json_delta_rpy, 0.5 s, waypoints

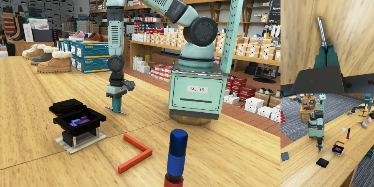R 340 51 14, 0 0 -100, -33 -94 0, 6. Camera 81 870 389, 17 -93 -32, -98 -19 4

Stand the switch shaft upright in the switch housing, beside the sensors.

{"arm": {"position": {"x": 17.5, "y": 4.6, "z": 12.1}, "rotation": {"roll": 0.0, "pitch": 0.0, "yaw": -7.2}, "grip": 0.04}}
